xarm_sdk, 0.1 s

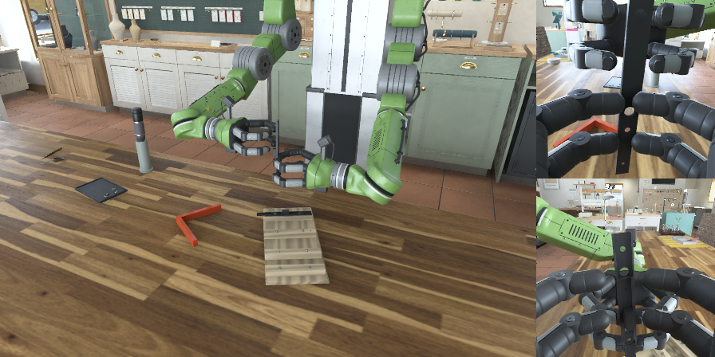R 479 -17 254, 1 100 -1, 100 -1 4, 26, tips 18 -21 130, 18 21 131, -18 21 131, -18 -21 130. L 485 -11 195, -1 -100 0, -100 1 0, 5, tips 18 12 128, 18 -9 126, -18 -12 128, -18 13 129. Base. Camera 1255 344 589, -80 -39 -46, -43 90 -1
right.set_servo_cartesian([479.0, -16.7, 253.6, 106.4, -87.7, 163.0])
right.set_gripper_position(178)
right.move_thumb(18.4, -21.3, 130.3)
right.move_index(18.4, 21.1, 130.8)
right.move_middle(-18.4, 20.9, 130.6)
right.move_ring(-18.4, -20.8, 130.5)
left.set_servo_cartesian([485.1, -11.3, 194.9, -102.3, -89.8, -168.0])
left.set_gripper_position(32)
left.move_thumb(18.3, 12.0, 128.0)
left.move_index(18.4, -8.8, 126.3)
left.move_middle(-18.4, -12.2, 127.9)
left.move_ring(-18.4, 13.0, 128.8)
base.move(0.0, 0.0, 0.0)

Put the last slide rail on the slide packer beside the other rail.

right.set_servo_cartesian([477.8, -5.5, 251.8, 104.0, -85.7, 164.9])
right.move_thumb(18.4, -21.1, 130.2)
right.move_index(18.4, 21.2, 130.7)
right.move_middle(-18.4, 21.4, 130.8)
right.move_ring(-18.4, -20.5, 130.8)
left.set_servo_cartesian([484.9, -11.3, 194.9, -105.4, -89.7, -165.0])
left.set_gripper_position(19)
left.move_thumb(18.3, 10.7, 126.9)
left.move_index(18.4, -8.1, 125.8)
left.move_middle(-18.4, -8.1, 125.3)
left.move_ring(-18.4, 8.0, 125.6)
base.move(0.0, -0.1, 0.0)
